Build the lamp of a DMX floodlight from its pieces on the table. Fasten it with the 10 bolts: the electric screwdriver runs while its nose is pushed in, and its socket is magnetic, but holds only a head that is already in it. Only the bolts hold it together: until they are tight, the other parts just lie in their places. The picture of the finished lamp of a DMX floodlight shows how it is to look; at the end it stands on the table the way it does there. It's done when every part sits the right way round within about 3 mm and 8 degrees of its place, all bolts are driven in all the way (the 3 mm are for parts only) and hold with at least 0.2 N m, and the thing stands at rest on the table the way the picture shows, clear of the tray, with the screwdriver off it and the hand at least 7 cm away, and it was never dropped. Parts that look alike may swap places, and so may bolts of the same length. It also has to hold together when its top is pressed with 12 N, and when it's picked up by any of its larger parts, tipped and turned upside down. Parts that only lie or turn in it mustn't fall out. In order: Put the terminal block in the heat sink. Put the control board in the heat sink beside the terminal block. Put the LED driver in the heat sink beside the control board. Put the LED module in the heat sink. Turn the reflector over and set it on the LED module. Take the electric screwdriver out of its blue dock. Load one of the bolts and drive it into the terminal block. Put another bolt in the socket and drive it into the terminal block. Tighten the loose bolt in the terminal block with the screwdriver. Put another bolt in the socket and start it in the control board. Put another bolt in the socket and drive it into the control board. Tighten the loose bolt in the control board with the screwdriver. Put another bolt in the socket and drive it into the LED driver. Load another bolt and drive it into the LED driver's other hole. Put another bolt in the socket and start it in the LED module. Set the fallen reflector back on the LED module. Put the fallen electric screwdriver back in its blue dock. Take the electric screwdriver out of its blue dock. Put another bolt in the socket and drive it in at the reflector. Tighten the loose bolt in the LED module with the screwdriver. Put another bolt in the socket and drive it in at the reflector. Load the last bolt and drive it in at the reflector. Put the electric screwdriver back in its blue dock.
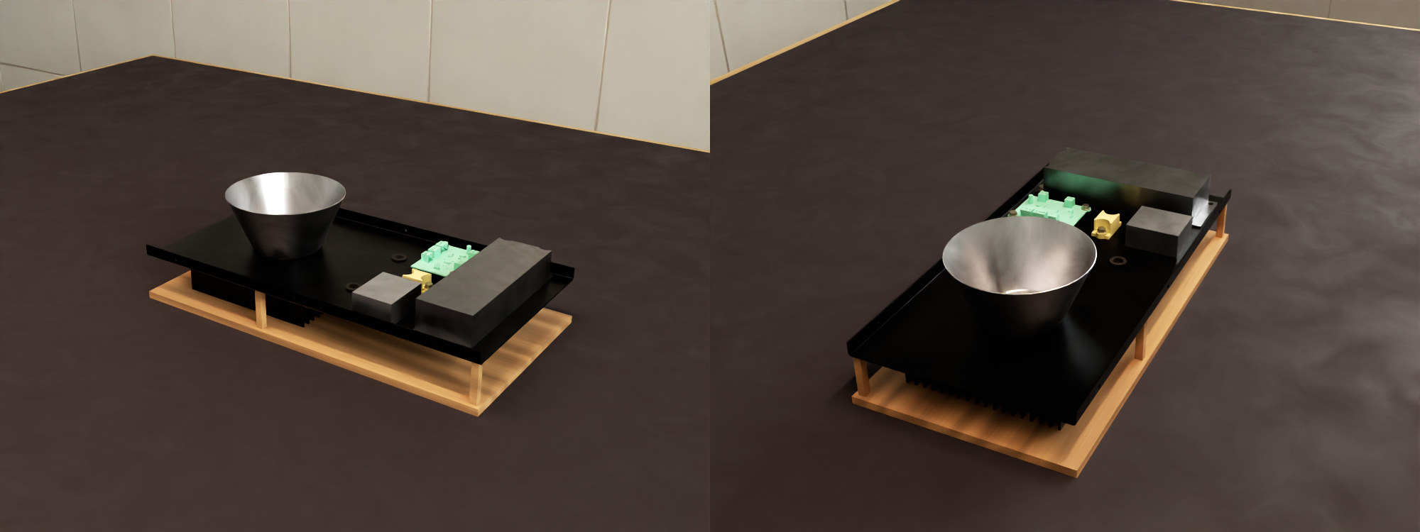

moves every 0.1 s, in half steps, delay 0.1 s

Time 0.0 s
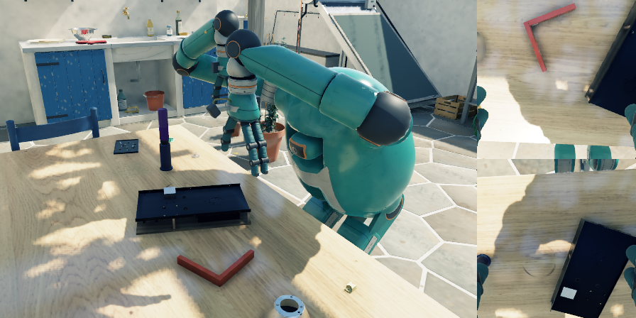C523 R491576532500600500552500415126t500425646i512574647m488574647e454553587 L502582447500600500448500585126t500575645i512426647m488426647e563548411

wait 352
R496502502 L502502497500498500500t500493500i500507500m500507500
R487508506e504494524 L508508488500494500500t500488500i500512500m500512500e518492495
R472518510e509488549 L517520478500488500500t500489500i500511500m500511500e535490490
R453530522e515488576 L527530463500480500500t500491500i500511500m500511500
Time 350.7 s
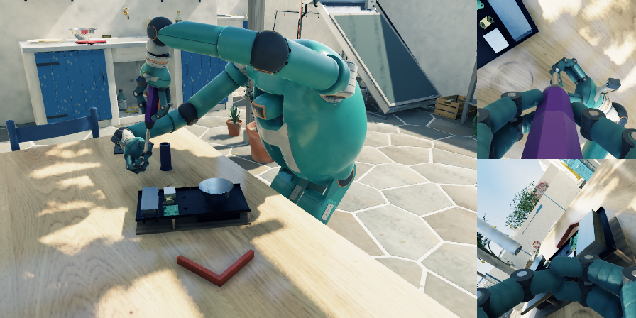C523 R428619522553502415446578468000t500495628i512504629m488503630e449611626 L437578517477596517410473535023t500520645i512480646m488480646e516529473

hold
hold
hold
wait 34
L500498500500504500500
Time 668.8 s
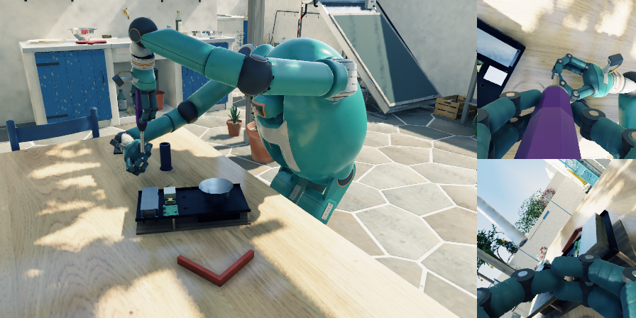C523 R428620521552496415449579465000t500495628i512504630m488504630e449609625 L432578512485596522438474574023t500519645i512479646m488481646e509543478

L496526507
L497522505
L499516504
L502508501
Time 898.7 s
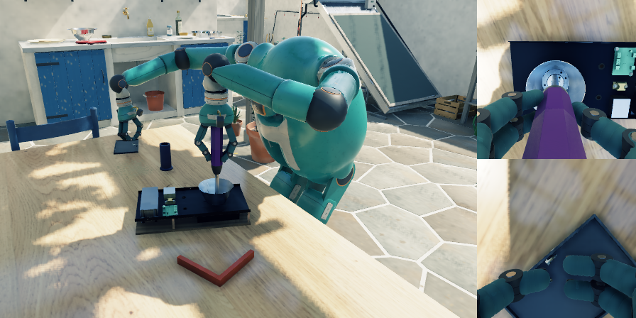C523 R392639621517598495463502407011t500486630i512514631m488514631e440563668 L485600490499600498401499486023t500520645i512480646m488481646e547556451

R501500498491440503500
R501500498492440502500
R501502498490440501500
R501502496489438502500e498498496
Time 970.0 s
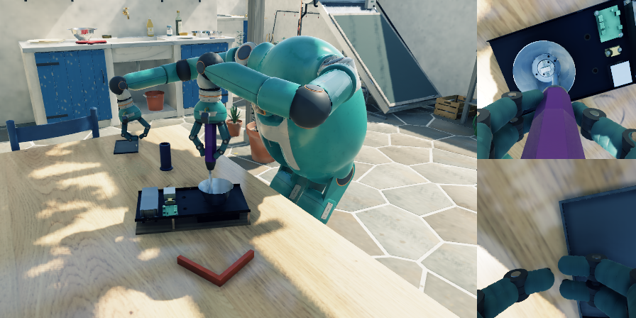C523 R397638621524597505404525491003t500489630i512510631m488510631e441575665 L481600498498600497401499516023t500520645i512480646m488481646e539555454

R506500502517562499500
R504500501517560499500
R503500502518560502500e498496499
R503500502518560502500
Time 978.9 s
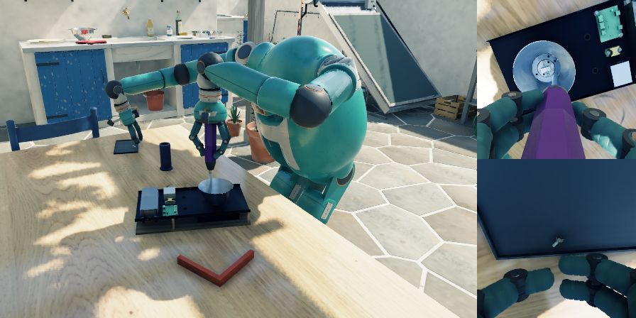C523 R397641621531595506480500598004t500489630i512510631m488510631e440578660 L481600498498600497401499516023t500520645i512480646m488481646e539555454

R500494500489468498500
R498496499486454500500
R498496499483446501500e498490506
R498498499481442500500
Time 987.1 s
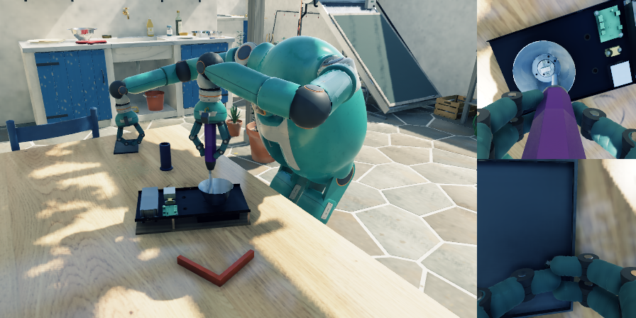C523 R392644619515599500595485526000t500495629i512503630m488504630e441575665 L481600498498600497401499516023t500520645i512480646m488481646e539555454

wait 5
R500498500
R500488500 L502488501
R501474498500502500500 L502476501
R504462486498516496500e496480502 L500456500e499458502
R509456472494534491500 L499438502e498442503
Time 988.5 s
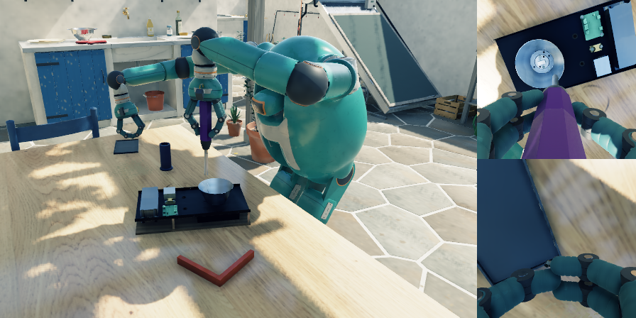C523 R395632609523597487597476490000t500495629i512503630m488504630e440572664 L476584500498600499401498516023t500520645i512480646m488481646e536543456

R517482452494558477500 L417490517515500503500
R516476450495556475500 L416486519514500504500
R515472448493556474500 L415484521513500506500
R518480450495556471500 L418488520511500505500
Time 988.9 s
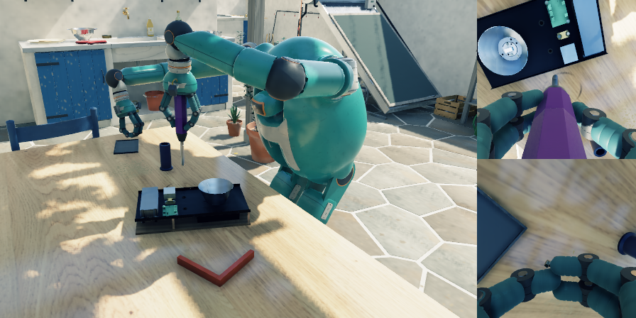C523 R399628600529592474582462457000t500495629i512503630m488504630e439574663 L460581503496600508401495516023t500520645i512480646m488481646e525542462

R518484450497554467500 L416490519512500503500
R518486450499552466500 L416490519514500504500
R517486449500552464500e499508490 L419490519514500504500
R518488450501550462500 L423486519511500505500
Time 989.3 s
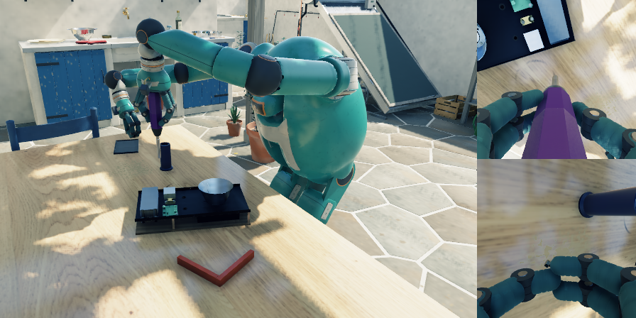C523 R403624588536584459548446431000t500495629i512503630m488504630e439576660 L442580508494598518402491515023t500520645i512480646m488481646e513542473

R518490450500548460500 L440488516508500505500
R519494448501548458500 L459494511505500503500
R519492448502546456500 L481496504
R519492448502542456500 L494496501
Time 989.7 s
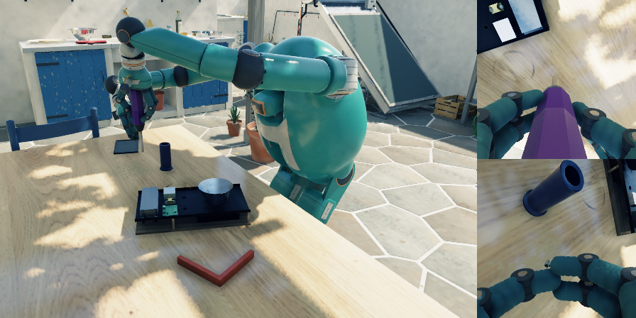C523 R407621576543571445498440420000t500495629i512503630m488504630e439579658 L428578511492596525402488515023t500520645i512480646m488481646e505541484

R518496447503540454500
R518498447506540451500 L500498500
R519498448507538449500e501516484
R519498448507536449500i500498499
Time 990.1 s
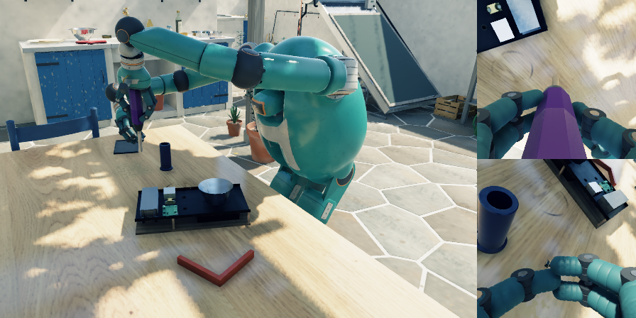C523 R411620565547560435460449424000t500495629i512503630m488504630e439584654 L428578511492596525402488515023t500520645i512480646m488481646e504541485

R519498445506532447500
R521502447507530445500
R521500447507528445500
R521500447507526445500
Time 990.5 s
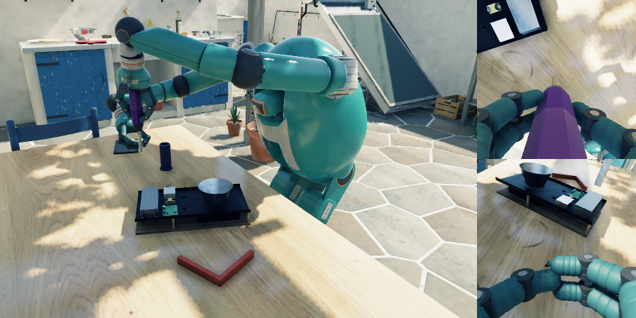C523 R416619552551543425424480437000t500495629i512503630m488504630e440588649 L428578511492596525402488515023t500520645i512480646m488481646e504541485

R522502445508524443500
R519504445509522442500e504520469
R519504445509518442500
R519502445509516442500
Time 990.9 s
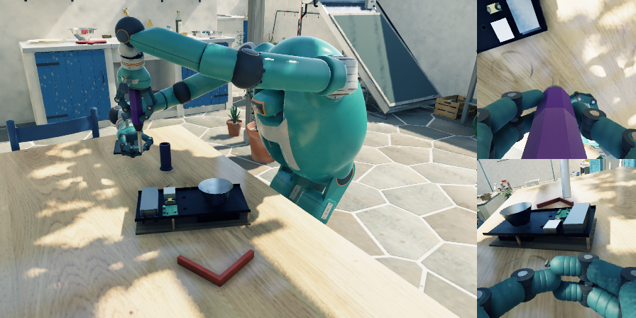C523 R420619541552526419415520451000t500495629i512503630m488504630e441594643 L428578511492596525402488515023t500520645i512480646m488481646e504541485

R522502445508512441500
R521500447508510441500e516534453
R519500448508508443500
R516502453509506446500e523534453
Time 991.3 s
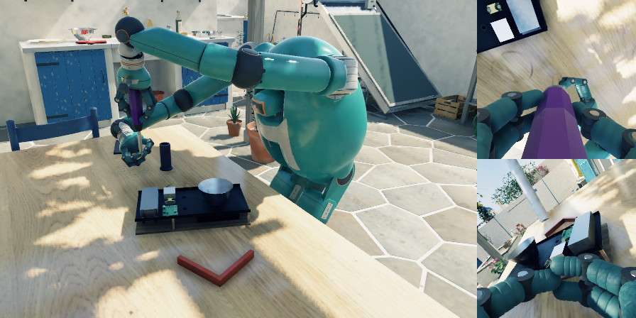C523 R425619529553509416429558461000t500495629i512503630m488504630e443600633 L428578511492596525402488515023t500520645i512480646m488481646e504541485

R514502464507504459500
R511504476505502474500
R503500488502502487500
hold
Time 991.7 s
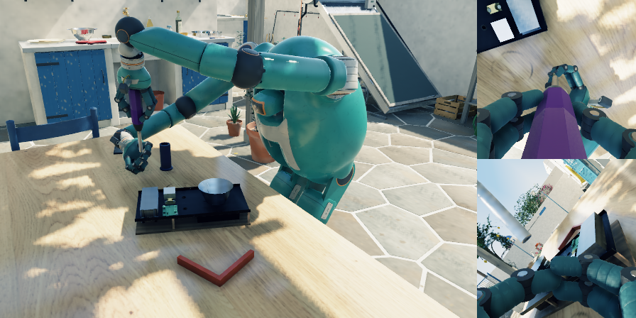C523 R427620522553499415446577466000t500495629i512503630m488504630e447605626 L428578511492596525402488515023t500520645i512480646m488481646e504541485

R500500500500500500500
hold
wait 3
R499498502
hold
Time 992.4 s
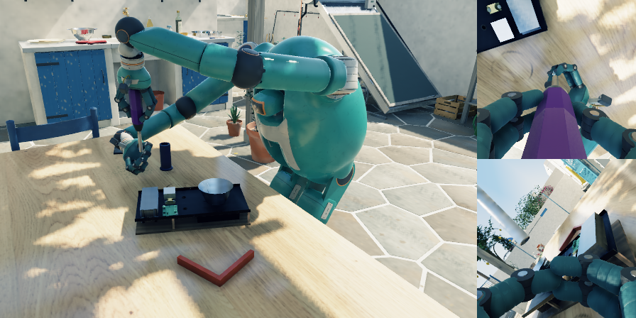C523 R427620522552498415447577466000t500495629i512503630m488504630e447605625 L428578511492596525402488515023t500520645i512480646m488481646e504541485

hold
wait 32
L502498501502502501500
L501498503501508503500
L502502504498518506500
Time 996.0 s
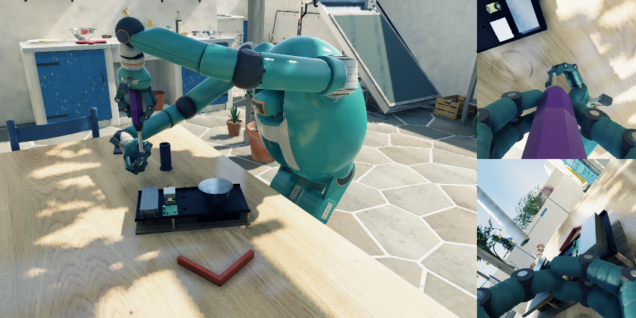C523 R427619522552498415447577466000t500495629i512503630m488504630e447605625 L428578511492596525402487515023t500520645i512480646m488481646e504541485

L505504508497528508500
L505504508497530508500
L503502507497524508500
L502502504499514504500
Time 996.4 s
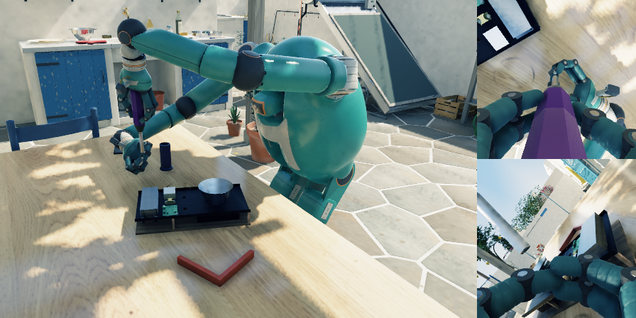C523 R427619522552498415447577466000t500495629i512503630m488504630e447605625 L429579513491596525408483534023t500520645i512480646m488481646e505542484

L502500501
hold
hold
hold
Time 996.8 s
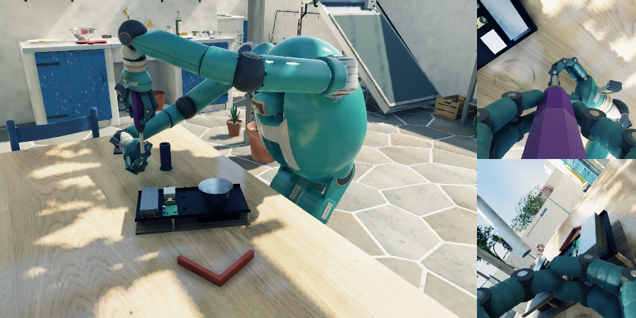C523 R427619522552498415447577466000t500495629i512503630m488504630e447605625 L429579513491596526409481538023t500520645i512480646m488481646e505542484

hold
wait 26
L499504497
L497514493
L497518493
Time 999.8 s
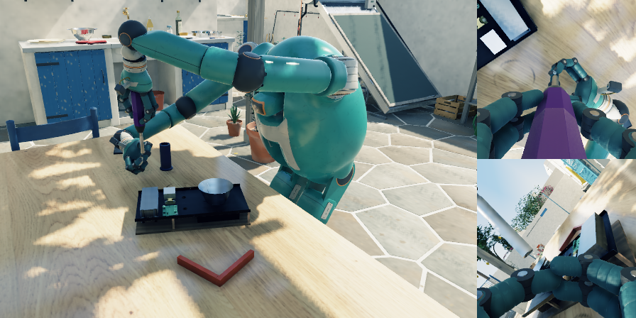C523 R427619522552498415447577466000t500495629i512503630m488504630e447605625 L429580513491596526409481538023t500520645i512480646m488481646e505542483

L497516498
L498512499
L500506500
L500502500
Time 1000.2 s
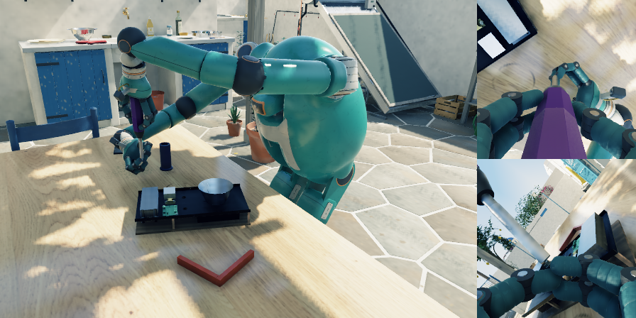C523 R427619522552498415447577466000t500495629i512503630m488504630e447605625 L428584512491596526409482538023t500520645i512480646m488481646e505544483

hold
hold
L501500503
hold
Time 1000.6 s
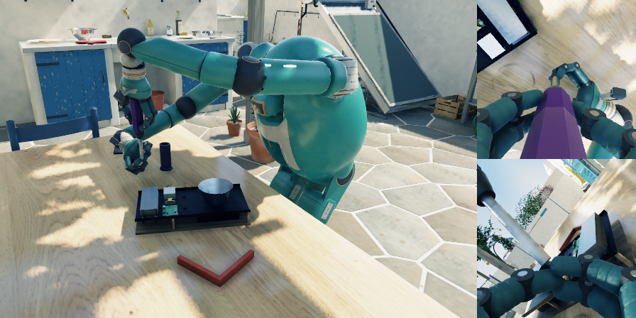C523 R427619522552498415447577466000t500495629i512503630m488504630e447605625 L428584512491596526409481538023t500520645i512480646m488481646e505545483

hold
R500498500504500501500 L501498503
R502498501512500500500
R501496503521502501500
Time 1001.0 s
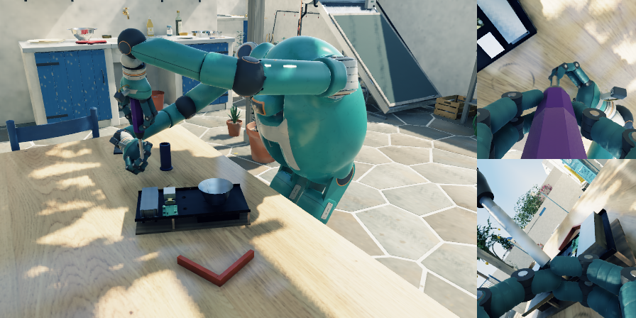C523 R427620522552501415446578468000t500495629i512504630m488504630e447605625 L428584512491596526409481538023t500520645i512480646m488481646e505545483

R501496503525502502500
R501496503527500503500 L500500500
R501498503528500501500
R499498502519502500500 L501496498
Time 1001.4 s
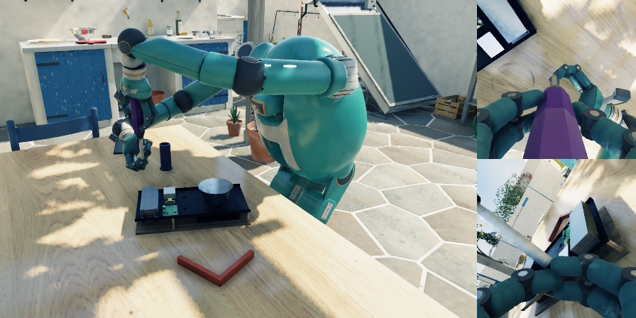C523 R427619522552517416445582483000t500495629i512504631m488504630e443600630 L428584513491596526409481538023t500520645i512480646m488481646e505545483

Rt500502499m500499500 L502488497
R502502501502500501500m500498500 L501482496
L501478496
Rt500503498i500497498m500498499 L504478501
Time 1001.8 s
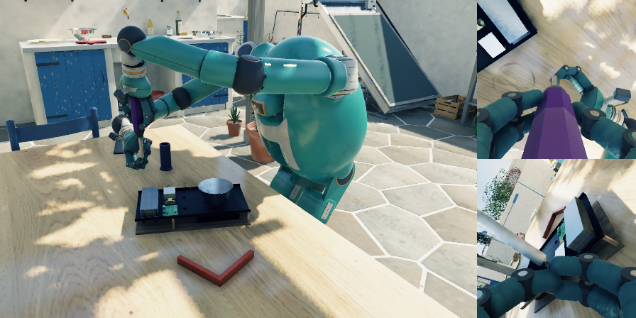C523 R427619522551522417444582488000t500495629i512503630m488504630e441597631 L428582512491596526409481538023t500520645i512480646m488481646e505544483

Rt500501499i500500499 L506480506
L506486506
Rt500501499
Rt500502499i500499500
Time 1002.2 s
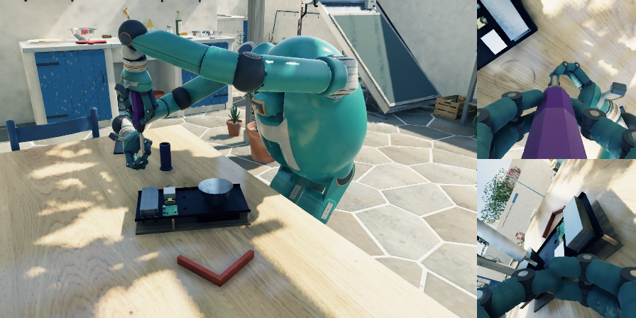C523 R427620523551522417444582488000t500495629i512502629m488504630e441597631 L429579513491596526409481538023t500520645i512480646m488481646e505542483

R500500500m500498499
hold
hold
Rt500501499
hold
hold
L500496500
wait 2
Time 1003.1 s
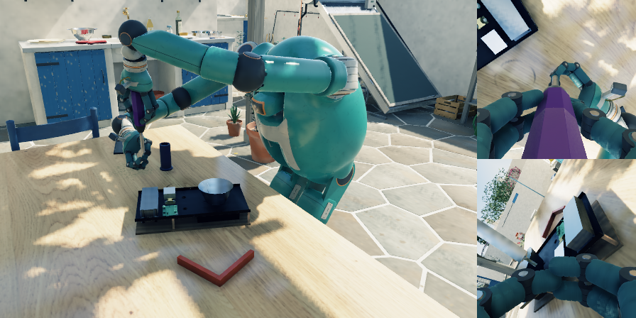C523 R427620523551522417444582488000t500495629i512502630m488504630e441597631 L429579513491596526409481538023t500520645i512480646m488481646e505542483

hold
hold
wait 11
R496498507 L507500497497500501500
R489494517 L520500491
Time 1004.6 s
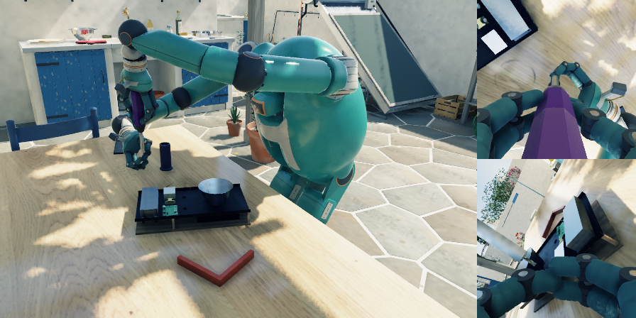C523 R427620523551522417444582488000t500495629i512502630m488504630e441597631 L429579513491596526409481538023t500520645i512480646m488481646e505542483

R481490540507500500500t500500499i500501500m500500499 L541502481494500498500
R472486565516502501500t500494500i500507500m500506500 L566504472491500496500
R473484582531506501500t500488502i500512500m500512500 L583508464488500497500
R481488591549508501500t500487502i500514501m500512501 L594510459486500496500
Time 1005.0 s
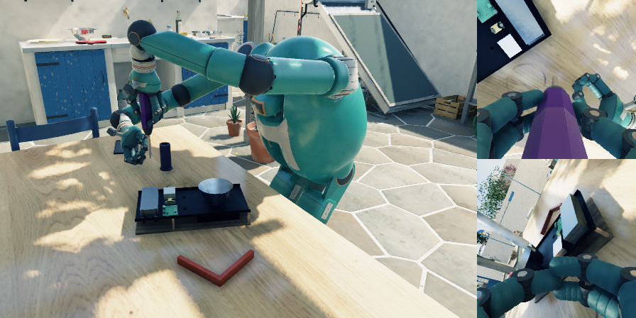C523 R423618531550527418444583493000t500494628i512504630m488505630e440594637 L437580509492597521409484539023t500520645i512480646m488481646e511543475

R489490593558512502500t500491501m500510501 L599512457484500495500
R489490593562516504500i500506501 L601512456484500495500
R490490592561518506500t500498499e493400555 L599512455486502496500
R490490592559520508500m500501500 L599512455486502496500
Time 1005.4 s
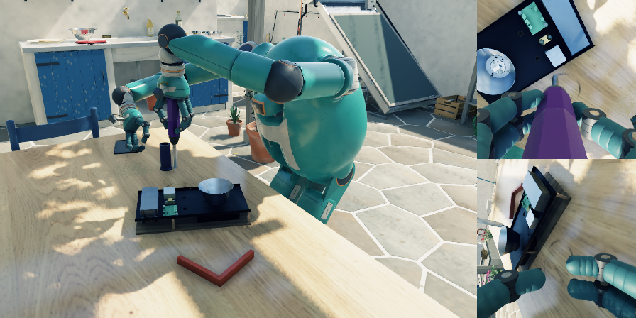C523 R420617551542559431443577530018t500482630i512517631m488517631e437577653 L458583500494599510409491540023t500520645i512480646m488481646e526543462

R491492590558524509500 L596518455484500495500
R493492588557526511500 L589526458486500496500
R491492590557528516500 L567538470491500496500
R491494590556528517500 L530552486495500497500
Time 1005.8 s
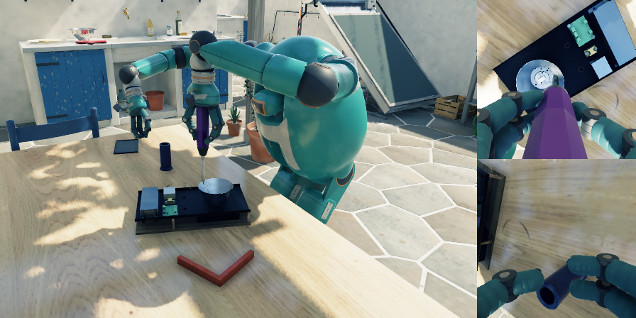C523 R417615571527586456447551568020t500481629i512518631m488518631e437559662 L479588490496600499409497541023t500520645i512480646m488481646e543543453

R492494586551530517500 L507552497
R491494580546528518500 L499536502
R493496565538524518500 L499518502
R497498546527516513500
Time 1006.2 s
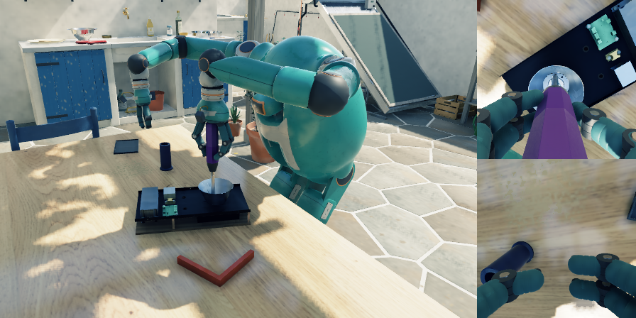C523 R414614590508599488460514591020t500481629i512518631m488518631e439550666 L483598489498600497409499541023t500520645i512480646m488481646e547548451

R498498525514508507500
L500498500
R499500502502500501500
R500500500
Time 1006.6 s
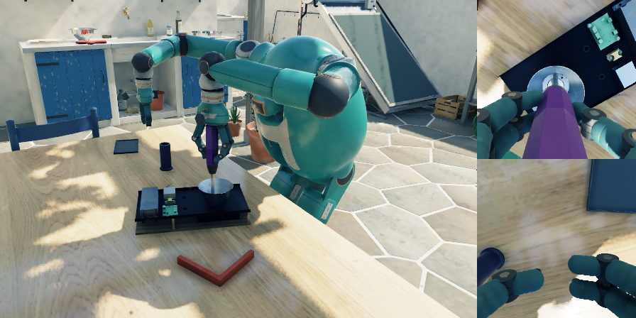C523 R414614597500600500467500594020t500481629i512518631m488518631e440548667 L483599489498600497409499541023t500520645i512480646m488481646e547548451

hold
hold
hold
hold
hold
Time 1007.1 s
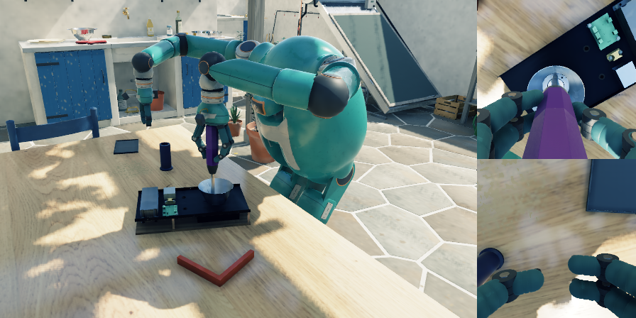C523 R414614597500600501467500594020t500481629i512518631m488518631e440548666 L483599489498600497409499541023t500520645i512480646m488481646e547548451

hold
hold
hold
hold
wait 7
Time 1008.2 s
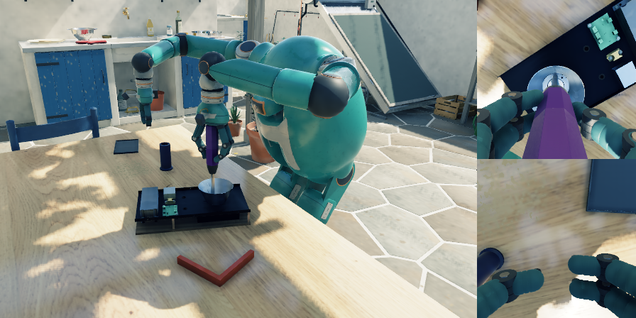C523 R414614597500600500467500594020t500481629i512518631m488518631e440548666 L483599489498600497409499541023t500520645i512480646m488481646e547548451

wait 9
L500500500
L500504500
L499506502
hold
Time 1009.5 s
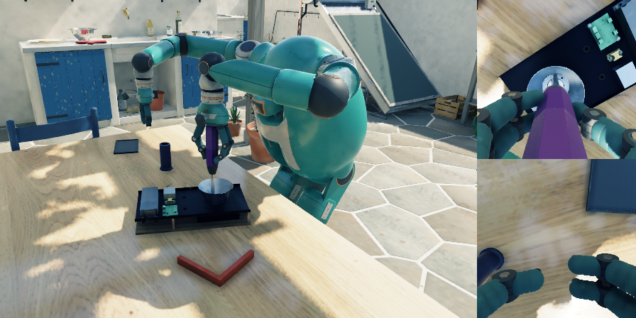C523 R414614597500600500467500594020t500481629i512518631m488518631e440548666 L483599489498600497409499541023t500520645i512480646m488481646e547548451

L500502500
L500504500
L502504501
L502504501
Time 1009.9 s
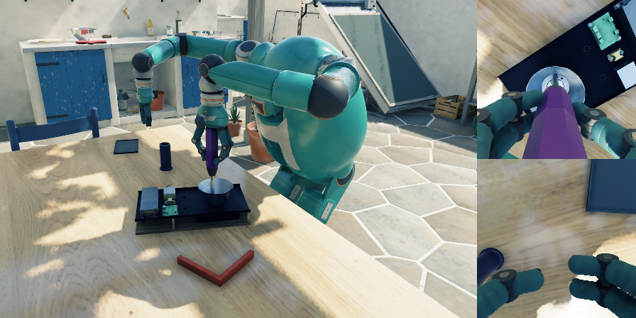C523 R414614597500600500467500594020t500481629i512518631m488518631e440548666 L483600489498600497409499541023t500520645i512480646m488481646e547549451

hold
hold
hold
hold
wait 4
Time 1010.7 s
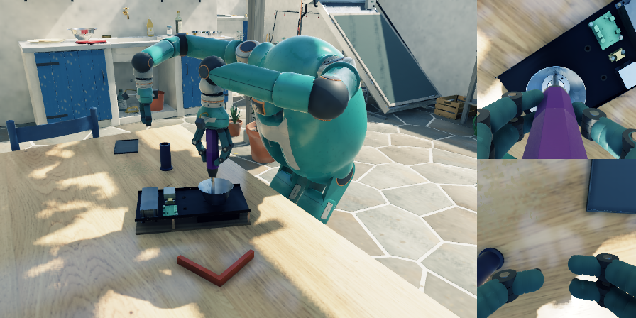C523 R414614597500600500467500594020t500481629i512518631m488518631e440548666 L483601489498600497409499541023t500520645i512480646m488481646e547549451

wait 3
L500502500
L498508499
L498510499
L500512500
Li500511496
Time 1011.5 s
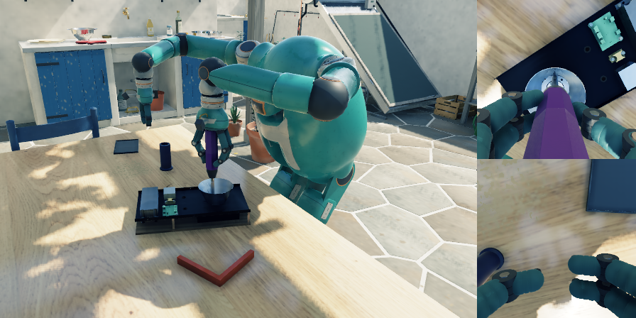C523 R414614597500600500467500594020t500481629i512518631m488518631e440548666 L482602488498600497409499541023t500520645i512480646m488481645e547550451

L502508501
Lt500485494i500512496
L500508500m500511496
L500510500
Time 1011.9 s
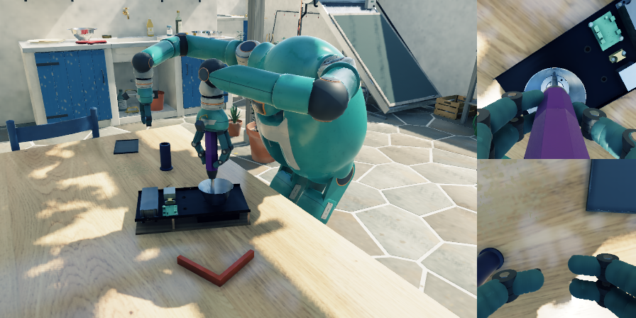C523 R414614597500600500467500594020t500481629i512518631m488518631e440548666 L482603489498600497409499541022t500520645i512481645m488481645e547550451

hold
Lt500484494
Lt500483494i500513496m500512496
L503508499
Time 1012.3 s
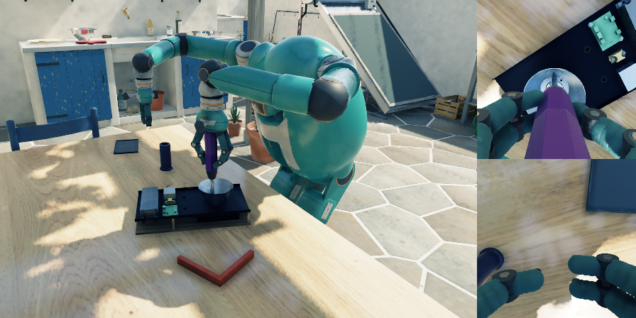C523 R414614597500600500467500594020t500481629i512518631m488518631e439548666 L482603489498600497409499541022t500520645i512481645m488481645e547550451

L503510499
hold
hold
hold
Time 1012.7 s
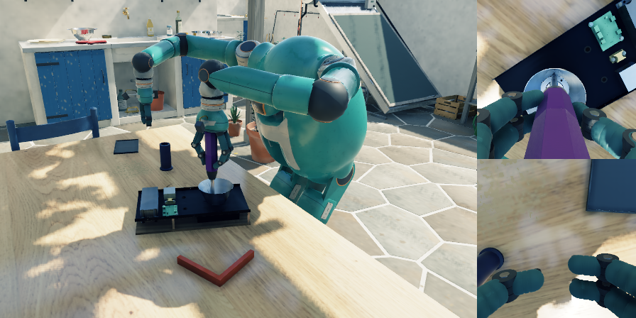C523 R414614597500600500467500594020t500481629i512518631m488518631e439548666 L482603489497600497409499541022t500520645i512481645m488481645e547550451

hold
hold
hold
hold
